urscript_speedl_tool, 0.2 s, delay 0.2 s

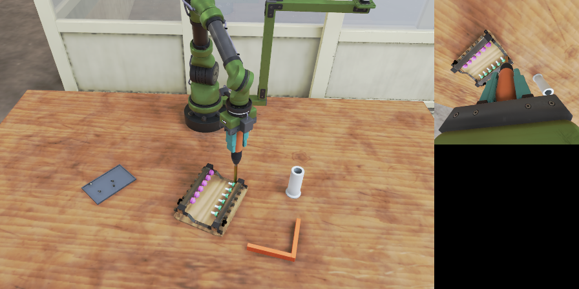R 55 700 764, 0 100 0, 80 0 60, 32. Camera 884, 0 68 74, 100 0 0

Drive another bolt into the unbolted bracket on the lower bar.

speedl(in_tool([0.002, 0.002, 0.005, 0.00, 0.00, 0.00]), a=5)
rq_move(213)
